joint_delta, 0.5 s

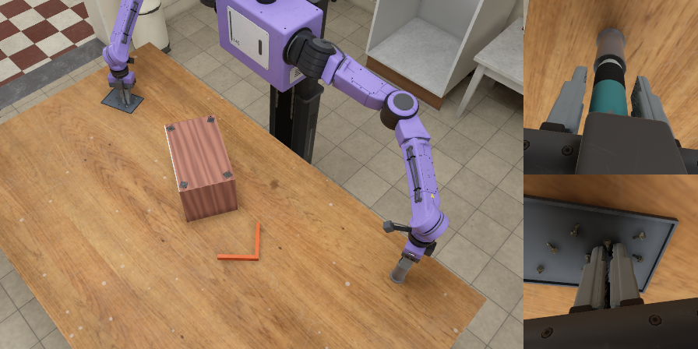R joints 98 78 44 100 -78 -52 -8, 429 -424 777, 11 10 -99, -68 73 0, 8. L joints 113 106 60 56 -62 -96 88, 220 797 895, 0 0 -100, 96 29 0, 48. Torso joints 784. Base. Camera 929 951 2122, -39 -44 -81, -74 67 0

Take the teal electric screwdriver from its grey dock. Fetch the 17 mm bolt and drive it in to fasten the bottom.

R500500500500500500500501 L501496487495503514493460 B500500500
